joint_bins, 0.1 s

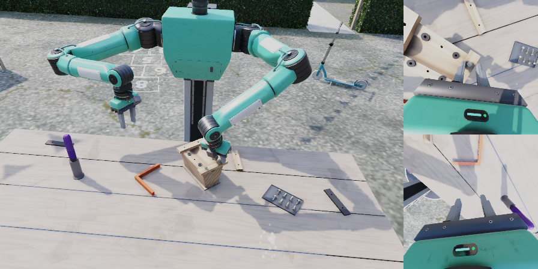R joints 69 57 -72 123 -99 96 3, 479 -253 1012, 0 1 -100, 87 -50 0, 46. L joints 97 20 -124 90 -73 78 35, 539 137 904, -30 24 -93, 48 87 7, 26. Torso joints 699. Base. Camera 1412 95 1659, -81 -4 -59, -7 100 4

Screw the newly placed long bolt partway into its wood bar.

128 128 128 128 128 128 128 108 130 134 128 138 119 116 134 61 128 128 128 128
